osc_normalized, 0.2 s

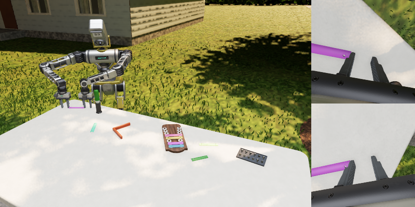R 419 -293 14, 0 -1 -100, -10 -99 1, 40. L 436 -105 13, 0 0 -100, 10 99 0, 40. Base. Camera 2157 364 835, -90 5 -43, 6 100 -2

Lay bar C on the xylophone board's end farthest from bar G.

[0.000, 0.020, 0.002, 0.000, 0.000, 0.000, 0.27, 0.005, -0.020, 0.000, 0.000, 0.000, 0.000, 0.27, 0.000, 0.000, 0.000]
